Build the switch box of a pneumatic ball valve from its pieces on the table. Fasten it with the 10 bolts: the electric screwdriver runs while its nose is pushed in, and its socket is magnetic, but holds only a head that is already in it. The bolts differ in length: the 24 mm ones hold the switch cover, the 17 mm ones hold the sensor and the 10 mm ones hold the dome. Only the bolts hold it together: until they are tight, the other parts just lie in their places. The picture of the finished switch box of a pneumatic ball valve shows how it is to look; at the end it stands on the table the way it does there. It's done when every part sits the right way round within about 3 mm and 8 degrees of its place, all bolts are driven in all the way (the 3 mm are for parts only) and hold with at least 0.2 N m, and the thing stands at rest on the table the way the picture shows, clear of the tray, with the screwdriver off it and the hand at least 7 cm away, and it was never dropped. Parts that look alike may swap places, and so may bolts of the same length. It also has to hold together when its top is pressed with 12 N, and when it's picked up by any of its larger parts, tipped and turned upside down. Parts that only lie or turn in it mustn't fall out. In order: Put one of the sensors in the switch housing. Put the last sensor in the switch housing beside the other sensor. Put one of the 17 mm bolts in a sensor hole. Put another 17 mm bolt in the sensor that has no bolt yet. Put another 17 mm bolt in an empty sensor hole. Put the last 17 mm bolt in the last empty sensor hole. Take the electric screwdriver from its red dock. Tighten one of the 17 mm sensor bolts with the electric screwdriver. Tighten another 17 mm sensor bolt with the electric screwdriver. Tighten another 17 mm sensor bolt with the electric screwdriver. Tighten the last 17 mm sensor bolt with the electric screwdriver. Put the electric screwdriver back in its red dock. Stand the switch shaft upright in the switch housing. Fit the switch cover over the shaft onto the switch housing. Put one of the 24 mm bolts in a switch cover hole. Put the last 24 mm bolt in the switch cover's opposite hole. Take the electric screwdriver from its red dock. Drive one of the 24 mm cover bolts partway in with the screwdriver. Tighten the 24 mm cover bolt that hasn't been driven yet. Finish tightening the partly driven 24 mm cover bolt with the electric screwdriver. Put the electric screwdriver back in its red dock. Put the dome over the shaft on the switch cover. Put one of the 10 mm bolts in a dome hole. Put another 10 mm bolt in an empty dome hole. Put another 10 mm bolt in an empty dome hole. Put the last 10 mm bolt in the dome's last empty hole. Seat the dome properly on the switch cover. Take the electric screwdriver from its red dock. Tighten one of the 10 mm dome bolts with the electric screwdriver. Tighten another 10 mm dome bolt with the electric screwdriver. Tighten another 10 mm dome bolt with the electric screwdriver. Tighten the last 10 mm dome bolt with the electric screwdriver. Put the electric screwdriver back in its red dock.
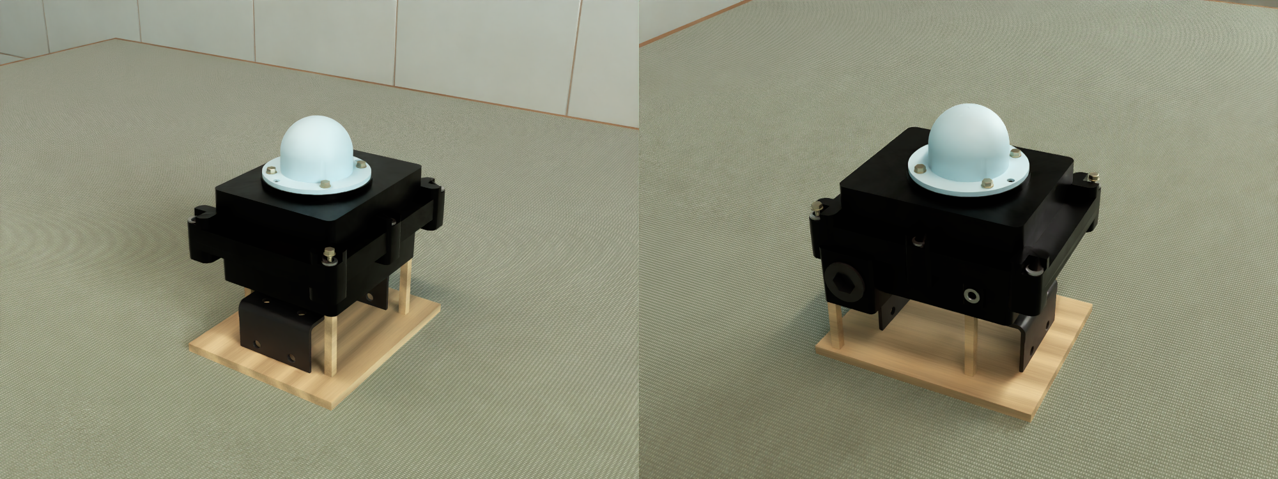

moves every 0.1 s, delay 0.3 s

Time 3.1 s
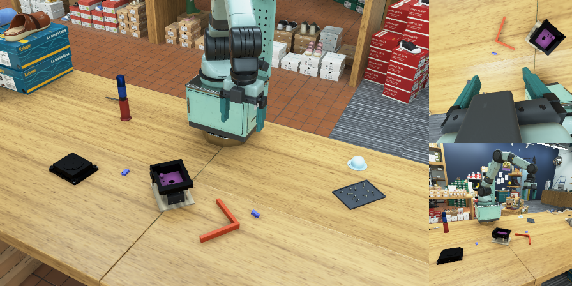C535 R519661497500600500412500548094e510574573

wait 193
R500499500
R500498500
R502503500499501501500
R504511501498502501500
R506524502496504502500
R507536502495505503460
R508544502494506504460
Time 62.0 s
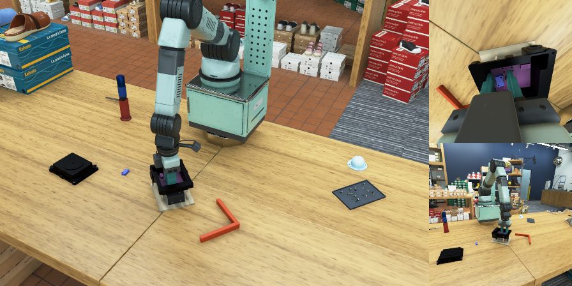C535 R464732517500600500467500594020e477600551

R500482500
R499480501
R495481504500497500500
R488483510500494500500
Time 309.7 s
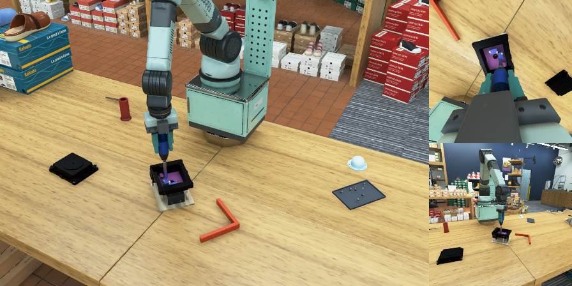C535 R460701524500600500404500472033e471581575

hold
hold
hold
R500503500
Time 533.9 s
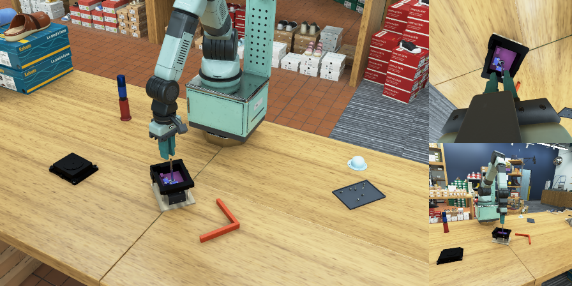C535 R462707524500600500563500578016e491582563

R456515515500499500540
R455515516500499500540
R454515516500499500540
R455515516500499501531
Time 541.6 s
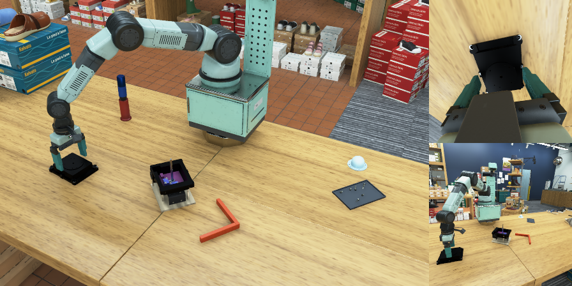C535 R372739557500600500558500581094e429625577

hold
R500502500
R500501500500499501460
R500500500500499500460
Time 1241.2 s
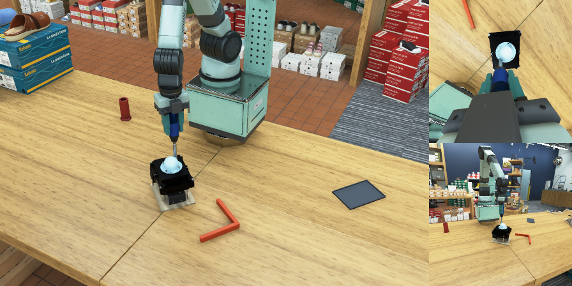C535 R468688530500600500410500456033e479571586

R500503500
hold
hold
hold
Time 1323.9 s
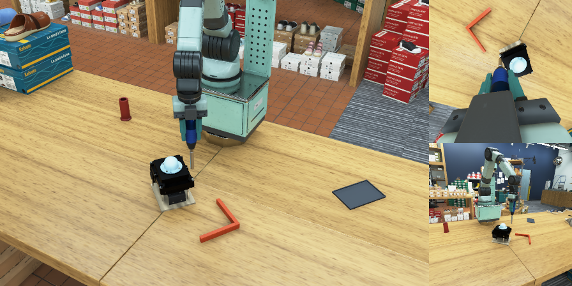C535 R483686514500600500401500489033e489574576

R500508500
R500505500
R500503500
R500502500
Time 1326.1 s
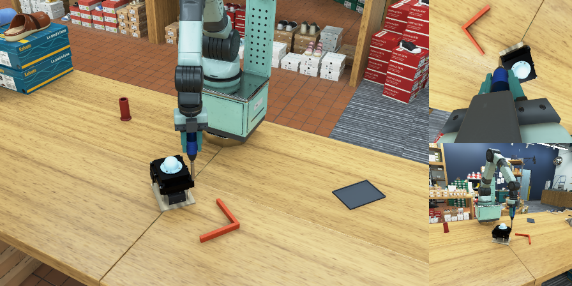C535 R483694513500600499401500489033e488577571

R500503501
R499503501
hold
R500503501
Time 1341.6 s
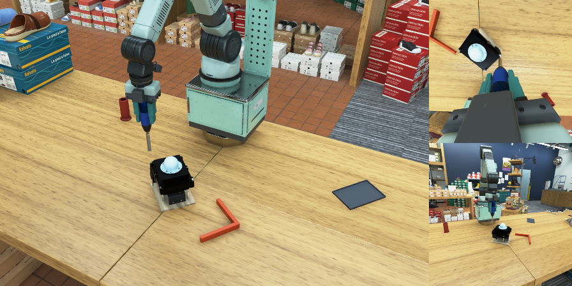C535 R447683535500600500403500524033e480571586

R499514501
R499509501
R500505500
R500503499
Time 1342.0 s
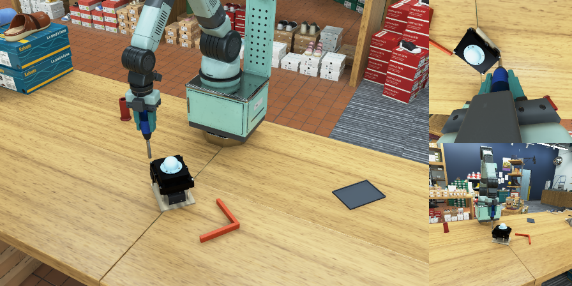C535 R446691536500600500403500524033e477574582

R500502500
hold
hold
hold
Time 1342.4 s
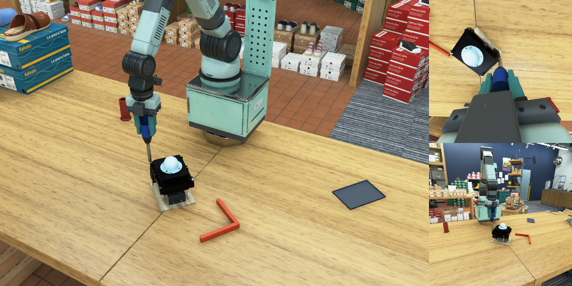C535 R446693536500600500403500524033e476575581

hold
hold
hold
hold
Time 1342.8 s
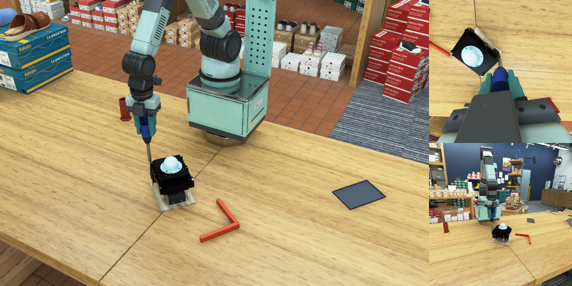C535 R446694536501600500403500524033e476575581

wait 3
R500502500
R500503500
hold
hold
R500503500
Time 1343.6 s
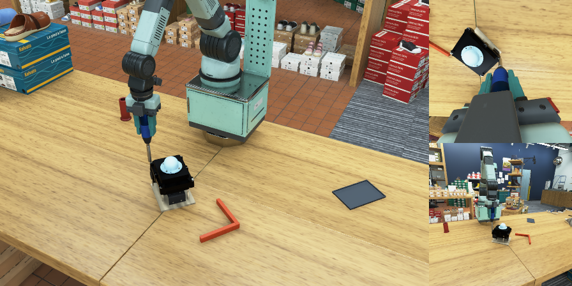C535 R446694536501600500403500524033e476575581

hold
hold
hold
R501503500499500501500
R501503500
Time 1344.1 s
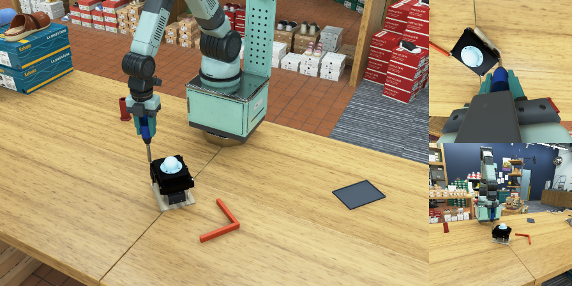C535 R446694536501600501403501524033e476575581

R501502499
R501503500
hold
hold
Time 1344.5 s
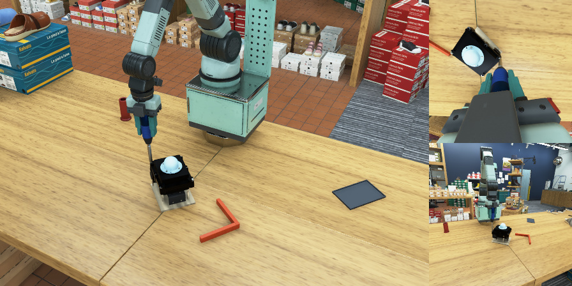C535 R446694536501600500403501524033e476575581

hold
R500503501
hold
hold
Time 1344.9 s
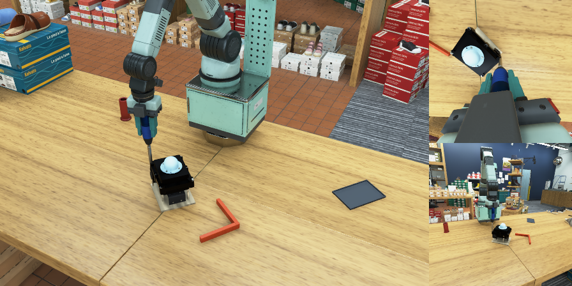C535 R447694536500600500403500523033e476575581

hold
hold
hold
hold
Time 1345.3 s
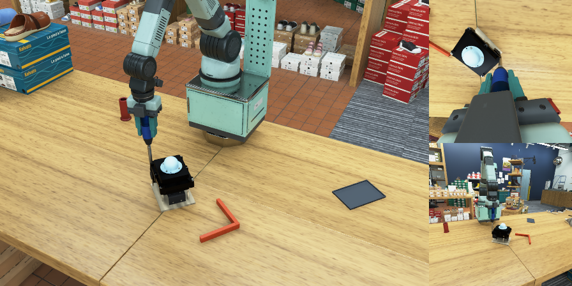C535 R447695536501600500403501524033e476575581

hold
hold
hold
hold
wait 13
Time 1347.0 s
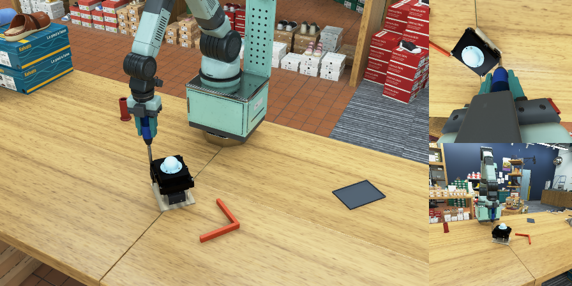C535 R447695536501600500403501524033e476575581

hold
hold
hold
hold
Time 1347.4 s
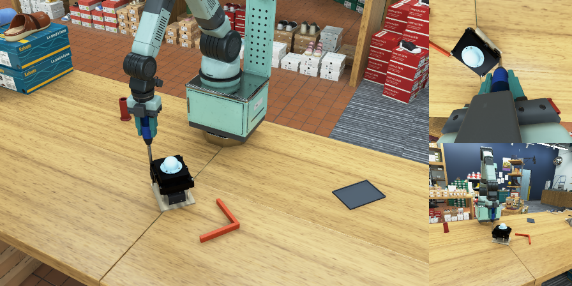C535 R447695536501600500403501524033e476575581

hold
hold
hold
hold
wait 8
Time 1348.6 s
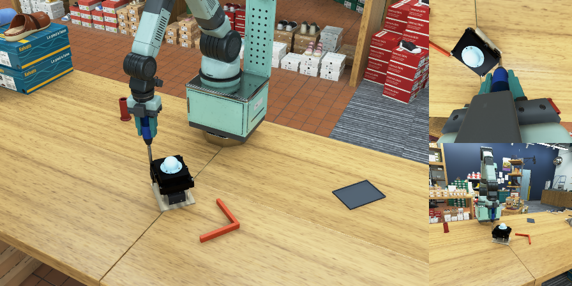C535 R447695536501600500403501524033e476575581

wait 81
R498500501499500499500
R497499502498500497500
R495499504497500495500
R495498504497500496500
R498495502
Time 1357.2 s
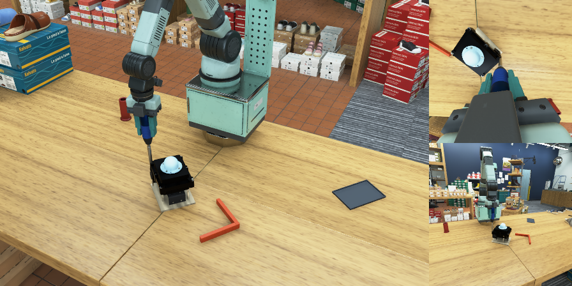C535 R446694536503600498403503524033e475575582

R500492500501500501500
R500490499
R497490501500500501500
R491491506500502501500
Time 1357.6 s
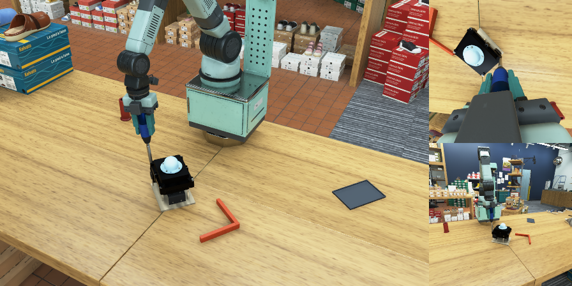C535 R445693537506600496403507524033e473575584

R484493513500504500500
R475495522500506500500
R469496528501507501500
R466498532501508501500
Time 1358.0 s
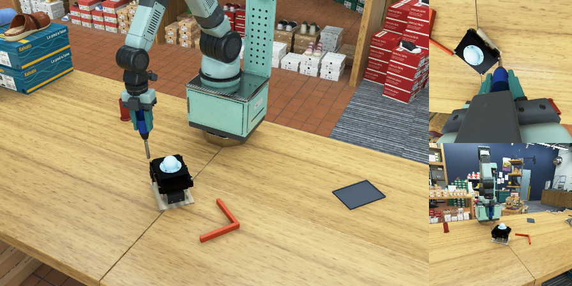C535 R441690539505600496404506527033e474573587

R464499535501509501500
R466500539500510500500
R469501541500510500500
R472501542501509501500
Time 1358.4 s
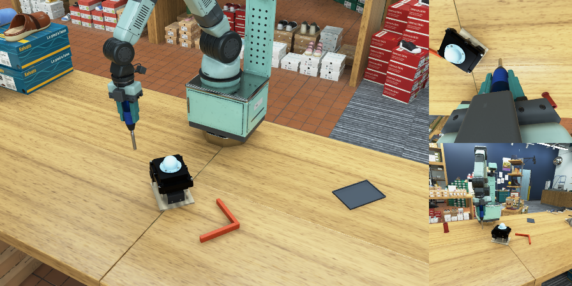C535 R427689553503600497407504538033e469573592

R474501543501509501500
R475500545501509501500
R476500546501509500500
R479501547501509500500
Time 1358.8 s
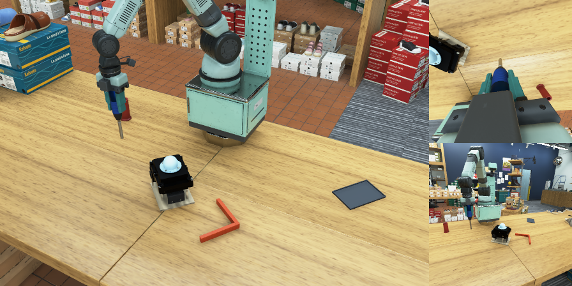C535 R414690571502600497414504551033e464573598

R482502549501509501500
R486501549501509501500
R489500549501509500500
R492500549501509500500
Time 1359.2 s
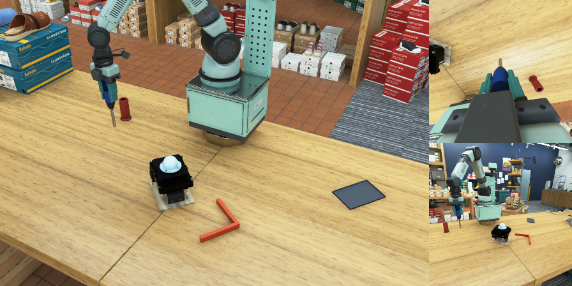C535 R405691592502600498422503562033e460574605

R493500551501510501500
R496501551501510501500
R498500552501509500500
R501499550501509500500
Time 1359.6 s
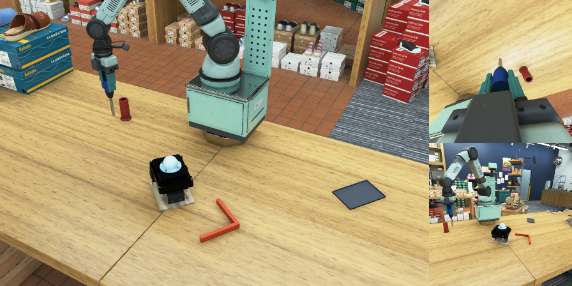C535 R401691613501600498431502572033e458574613

R504498548501509501500
R506499543501508500500
R507499536500507500500
R505499525500505500500
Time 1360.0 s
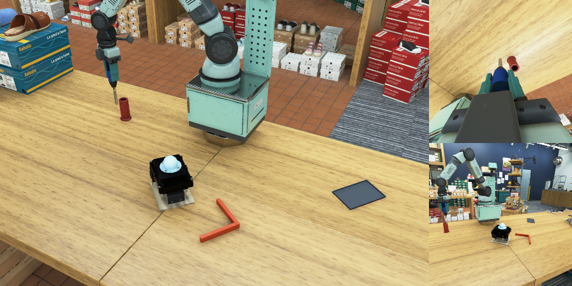C535 R401691635500600500442500581033e457575621

R503499517
R501499508501501500500
hold
hold
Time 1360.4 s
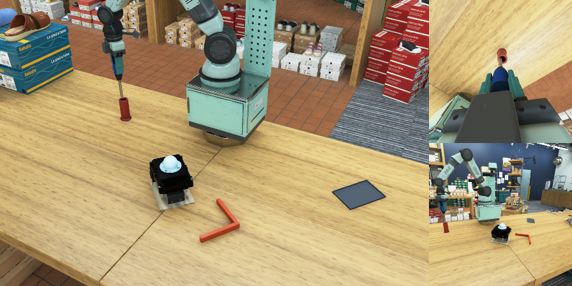C535 R404691646500600499448500585033e457575625

hold
hold
hold
hold
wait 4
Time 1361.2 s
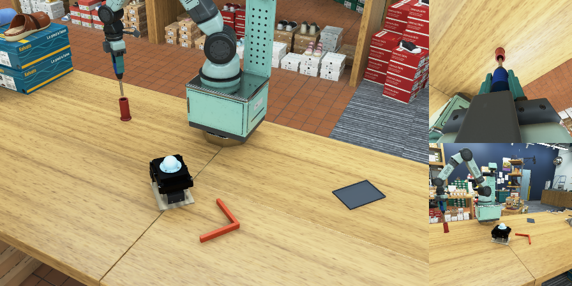C535 R404691647500600500448500586033e457575626

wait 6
R501500500
R501503501
R501509501
R502517500
R502524500
R502531501
R502532501
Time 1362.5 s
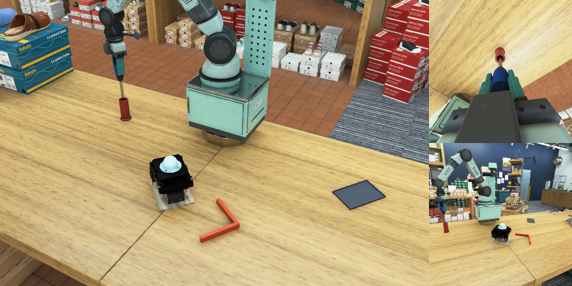C535 R404696648500600500448500586033e455576626

R501529500
R500525499
R500518500
R500513500
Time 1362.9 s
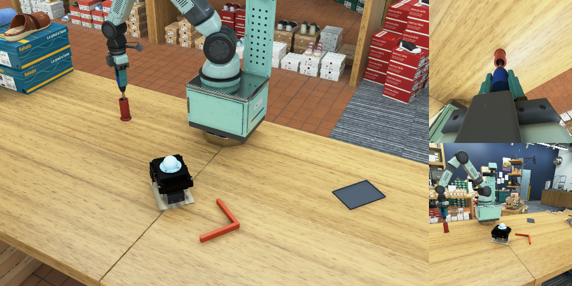C535 R405709648500600500448500585033e446583629

R500509500
R500508500
R500505500
R501504500
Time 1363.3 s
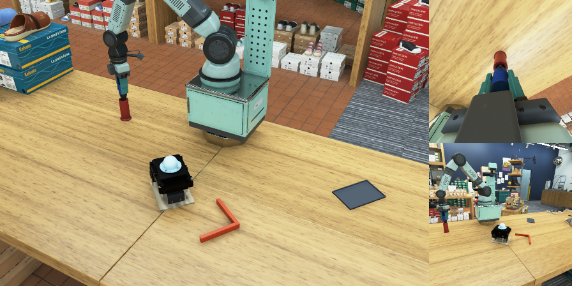C535 R405716648500600500448500586033e443586630

hold
hold
hold
hold
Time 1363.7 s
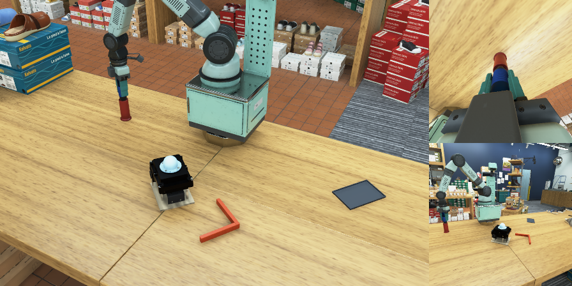C535 R404718648499600500448499585033e441588631

hold
R502501501500500499515
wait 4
R500496500
R500492499
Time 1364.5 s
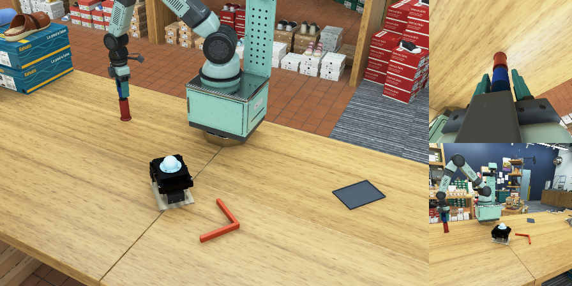C535 R405718648500600500448500586048e441588631

R500485500
R500477501
R500470501
R500466500
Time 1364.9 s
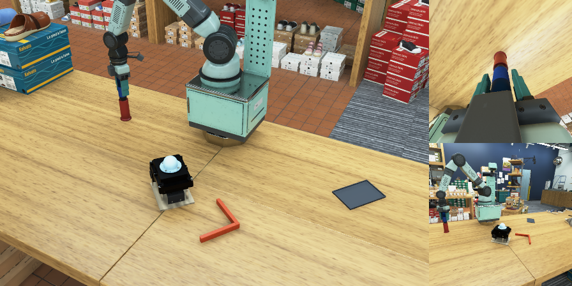C535 R405716648500600500448500585048e442587631

R500468500
R501473500
R500480499
R499487500
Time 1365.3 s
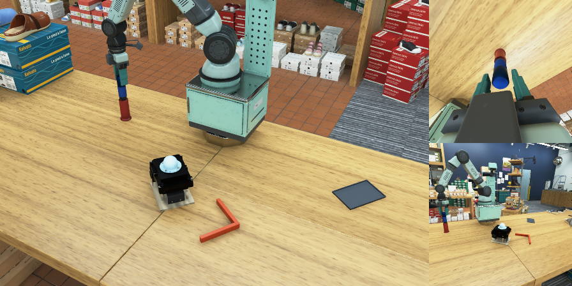C535 R405701648500600500448500586048e452578628

R500494501
hold
hold
hold
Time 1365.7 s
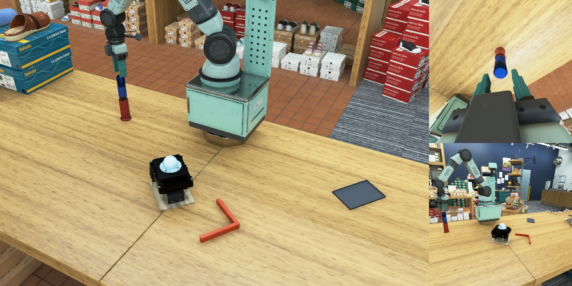C535 R405695648500600500448500585048e456576627

hold
hold
hold
hold
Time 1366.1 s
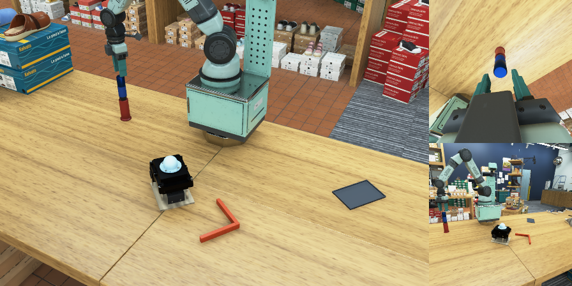C535 R405695648500600500448500585048e456576627

hold
hold
hold
hold
